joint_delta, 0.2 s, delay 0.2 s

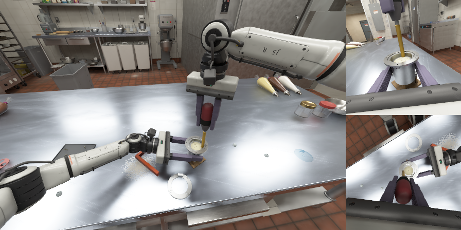R joints 104 23 -89 82 -78 101 -92, 495 -112 205, -1 -5 -100, 47 88 -5, 36. L joints 56 25 -80 72 -27 42 -101, 498 -102 57, 0 -98 -17, -100 0 -1, 66. Torso joints 279. Base. Head 0 37. Camera 156 0 501, 80 0 -61, 0 -100 0

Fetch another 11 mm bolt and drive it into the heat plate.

R495502498504497494501490 L501499499498502501505490
